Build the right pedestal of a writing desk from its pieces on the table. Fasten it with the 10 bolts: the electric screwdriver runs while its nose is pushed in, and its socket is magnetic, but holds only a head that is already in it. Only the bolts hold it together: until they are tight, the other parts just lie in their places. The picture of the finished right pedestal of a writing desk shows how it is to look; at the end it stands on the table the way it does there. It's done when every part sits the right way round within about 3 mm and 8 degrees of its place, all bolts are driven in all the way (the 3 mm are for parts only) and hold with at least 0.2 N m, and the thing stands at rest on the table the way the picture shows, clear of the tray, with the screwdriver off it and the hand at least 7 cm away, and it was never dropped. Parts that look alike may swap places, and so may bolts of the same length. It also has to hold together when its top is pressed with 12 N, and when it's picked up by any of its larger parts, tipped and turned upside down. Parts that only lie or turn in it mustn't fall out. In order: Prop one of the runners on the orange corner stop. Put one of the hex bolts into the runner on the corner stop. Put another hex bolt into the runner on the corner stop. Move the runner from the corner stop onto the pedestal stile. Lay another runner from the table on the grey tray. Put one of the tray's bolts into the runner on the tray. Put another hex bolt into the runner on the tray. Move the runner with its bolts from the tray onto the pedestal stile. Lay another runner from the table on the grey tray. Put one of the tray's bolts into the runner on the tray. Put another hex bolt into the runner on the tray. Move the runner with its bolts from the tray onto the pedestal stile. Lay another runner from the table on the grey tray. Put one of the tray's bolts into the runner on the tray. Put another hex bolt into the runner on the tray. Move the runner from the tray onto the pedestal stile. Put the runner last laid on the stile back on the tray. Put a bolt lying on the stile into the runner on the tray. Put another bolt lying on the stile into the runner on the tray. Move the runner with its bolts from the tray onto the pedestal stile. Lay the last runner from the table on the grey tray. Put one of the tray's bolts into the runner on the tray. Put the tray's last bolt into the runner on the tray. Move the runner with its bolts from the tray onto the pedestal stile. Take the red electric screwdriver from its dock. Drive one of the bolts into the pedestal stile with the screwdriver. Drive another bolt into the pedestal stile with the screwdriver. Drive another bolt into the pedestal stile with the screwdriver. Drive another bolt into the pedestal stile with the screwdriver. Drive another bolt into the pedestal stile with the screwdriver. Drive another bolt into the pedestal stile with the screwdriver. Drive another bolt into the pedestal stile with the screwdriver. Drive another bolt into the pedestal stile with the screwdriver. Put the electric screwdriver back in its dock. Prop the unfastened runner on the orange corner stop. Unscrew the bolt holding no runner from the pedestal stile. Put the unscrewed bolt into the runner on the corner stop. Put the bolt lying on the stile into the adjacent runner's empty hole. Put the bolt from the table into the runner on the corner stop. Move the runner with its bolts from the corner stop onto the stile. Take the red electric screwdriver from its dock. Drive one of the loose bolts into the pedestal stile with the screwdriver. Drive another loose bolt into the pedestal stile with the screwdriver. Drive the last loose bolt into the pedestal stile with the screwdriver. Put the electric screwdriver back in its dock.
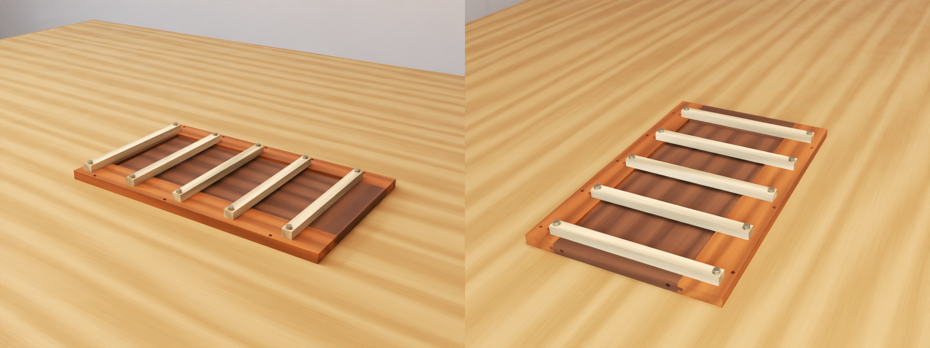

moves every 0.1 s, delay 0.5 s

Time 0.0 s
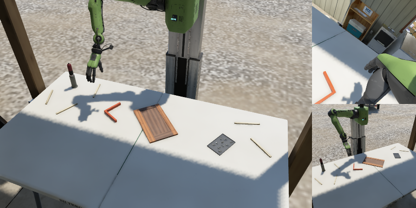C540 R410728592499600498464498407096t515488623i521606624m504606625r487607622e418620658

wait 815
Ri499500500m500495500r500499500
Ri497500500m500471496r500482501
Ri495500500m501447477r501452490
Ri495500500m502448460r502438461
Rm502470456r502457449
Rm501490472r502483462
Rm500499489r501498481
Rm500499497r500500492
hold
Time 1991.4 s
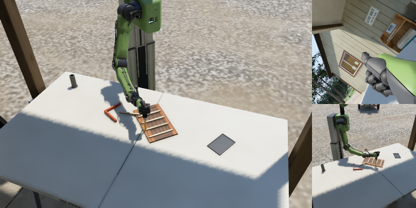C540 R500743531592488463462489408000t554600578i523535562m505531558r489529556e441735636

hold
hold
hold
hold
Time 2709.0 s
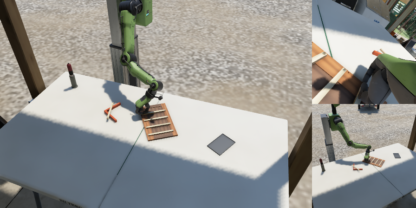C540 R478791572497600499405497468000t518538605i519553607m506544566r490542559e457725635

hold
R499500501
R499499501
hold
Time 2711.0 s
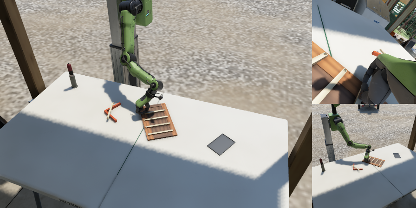C540 R478791572497600499405497468000t517538606i519552608m506544566r490542559e456725636

hold
Ri500497499
hold
hold
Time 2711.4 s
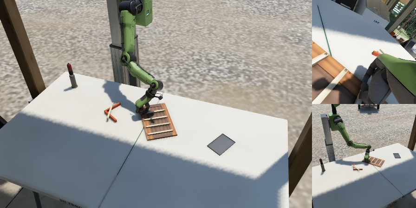C540 R478791572497600499405497468000t517538605i520552607m506544566r490542559e456725636

Rt500502500
Rt500503500i500498499
Rt500504499
hold
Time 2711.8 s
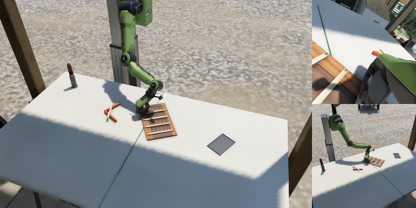C540 R478791572497600499405497468000t517539605i519551607m506544566r490542559e456725636

Ri501497498
hold
hold
hold
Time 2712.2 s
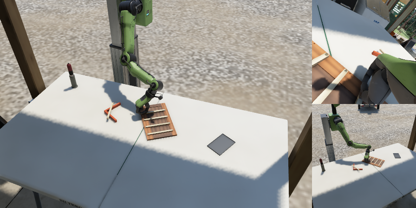C540 R478791572497600499405497468000t517539606i519550607m506544566r490542559e456725636

Rt500504498
hold
hold
hold
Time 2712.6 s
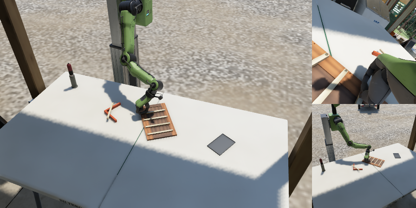C540 R478791572497600499405497468000t517540606i520550607m506544566r490542559e456725636

hold
hold
hold
hold
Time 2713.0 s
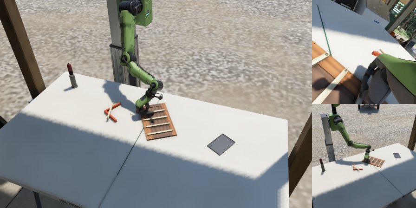C540 R478791572497600499405497468000t517540606i520550607m506544566r490542559e456725636

hold
hold
hold
hold
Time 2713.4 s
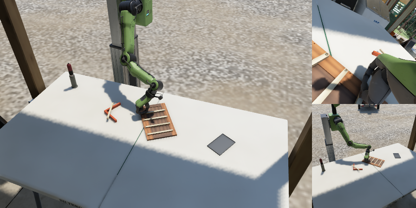C540 R478791572497600499405497468000t517540607i520550607m506544566r490542559e456725636

hold
hold
Ri500498498
Ri500497498
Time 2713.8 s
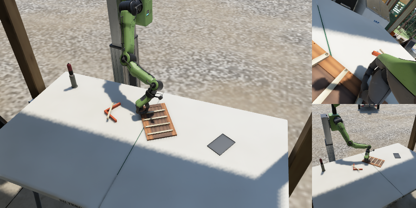C540 R478791572497600499405497468000t517540607i520550607m506544566r490542559e456725636

hold
hold
hold
hold
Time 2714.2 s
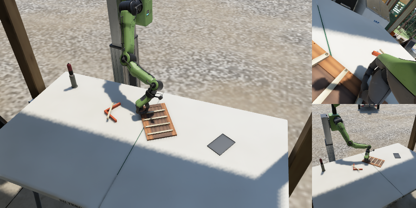C540 R478791572497600499405497468000t517540606i520550607m506544566r490542559e456725636

hold
hold
hold
hold
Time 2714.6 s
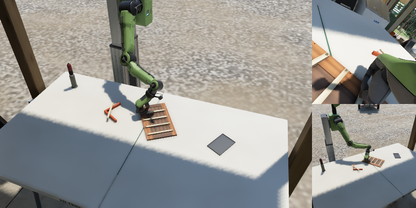C540 R478791572497600499405497468000t517540606i520550607m506544566r490542559e456725636

hold
hold
hold
hold
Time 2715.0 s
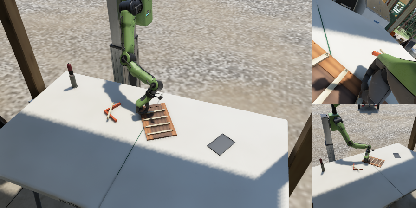C540 R478791572497600499405497468000t517540606i519550607m506544566r490542559e456725636

hold
hold
hold
hold
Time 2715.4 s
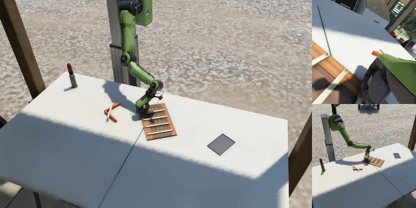C540 R478791572497600499405497468000t517540606i519550607m506544566r490542559e456725636

Ri501498498
R500500501i501497498
hold
R500501500
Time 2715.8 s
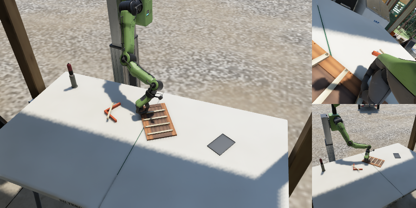C540 R478791572497600499405497468000t517540606i519550607m506544566r490542559e456725636

hold
R500501500
hold
R500500500
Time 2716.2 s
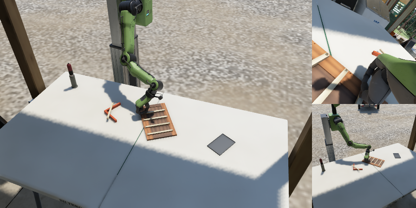C540 R478791572497600499405497468000t517540606i520550607m506544566r490542559e456725636

hold
hold
hold
hold
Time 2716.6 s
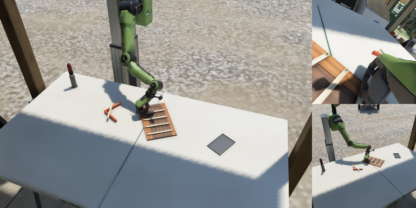C540 R478791572497600499405497468000t517540606i520550607m506544566r490542559e456725636

hold
hold
hold
hold
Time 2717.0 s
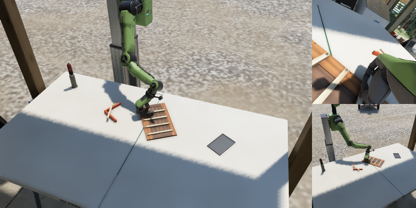C540 R478791572497600499405497468000t517540606i520550607m506544566r490542559e456725635

hold
hold
hold
hold
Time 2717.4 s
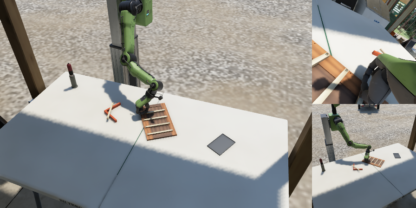C540 R478791572497600499405497468000t517540606i520550607m506544566r490542559e456725635

hold
hold
hold
hold
